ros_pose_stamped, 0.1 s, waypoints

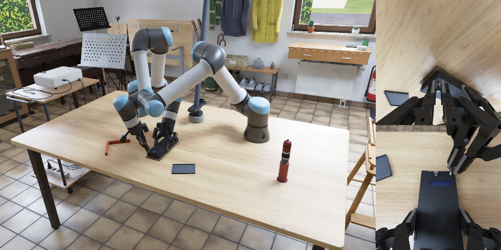R 424 1 31, 58 0 -82, 0 -100 0, 72. L 517 -35 65, -24 27 -93, -77 -64 1, 8. Camera 1565 768 819, -79 -42 -44, -46 89 -2
right_pose: {position: {x: 0.4242, y: 0.0012, z: 0.0313}, orientation: {x: 0.953, y: 0.002, z: 0.302, w: 0.001}}
right_gripper: {position: 0.0715}
left_pose: {position: {x: 0.5167, y: -0.0351, z: 0.0654}, orientation: {x: -0.891, y: 0.416, z: 0.166, w: 0.072}}
left_gripper: {position: 0.0082}

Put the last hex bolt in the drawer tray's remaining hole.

right_pose: {position: {x: 0.4242, y: 0.0010, z: 0.0307}, orientation: {x: 0.953, y: 0.000, z: 0.302, w: 0.002}}
right_gripper: {position: 0.0604}
left_pose: {position: {x: 0.5171, y: -0.0350, z: 0.0641}, orientation: {x: -0.891, y: 0.415, z: 0.164, w: 0.077}}
left_gripper: {position: 0.0065}
